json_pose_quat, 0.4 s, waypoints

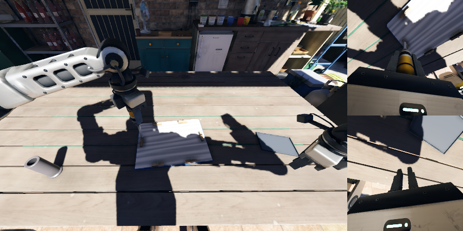R 269 -399 93, 0 0 -100, 50 -87 1, 14. L 398 143 167, 0 1 -100, -68 -73 0, 32. Base. Head 1 47. Camera 119 2 476, 68 1 -73, 2 -100 0
{"right": {"position": [0.269, -0.399, 0.093], "rotation": [0.002, 0.966, 0.258, 0.002], "gripper": 0.014}, "left": {"position": [0.398, 0.143, 0.167], "rotation": [0.002, -0.930, 0.368, 0.002], "gripper": 0.032}, "base": [0.000, 0.000, 0.000], "head": [0.016, 0.821]}

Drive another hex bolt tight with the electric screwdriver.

{"right": {"position": [0.270, -0.399, 0.092]}, "left": {"position": [0.465, 0.105, 0.167], "gripper": 0.020}, "head": [0.016, 0.819]}
